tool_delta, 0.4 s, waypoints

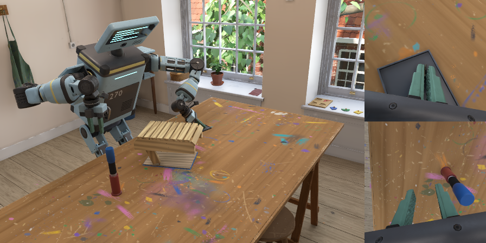R -409 589 1290, 0 100 0, 97 0 -25, 35. L 85 850 1841, 71 70 1, 1 0 -100, 6. Base. Camera 868, -2 40 92, 100 6 0

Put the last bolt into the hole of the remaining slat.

R501500500 L511505489500499500494 B500500500
